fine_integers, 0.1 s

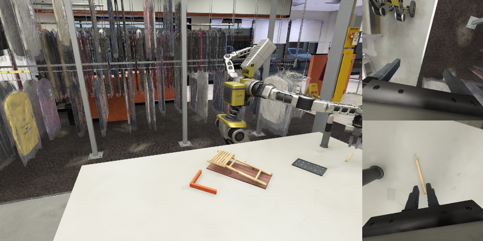R 364 -659 81, 1 0 -100, 44 -90 0, 20. L 360 439 416, 0 0 -100, -1 100 0, 110. Base. Camera -857 -1432 630, 22 91 -34, 97 -24 -2
36397,-65904,8111,-30585,-7122,-107,1950,36018,43890,41646,125,-31392,-39,11000,0,0,0

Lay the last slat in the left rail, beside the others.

36325,-65633,4885,-30571,-7142,-121,1950,36027,43880,41645,130,-31390,-41,11000,-10,0,0
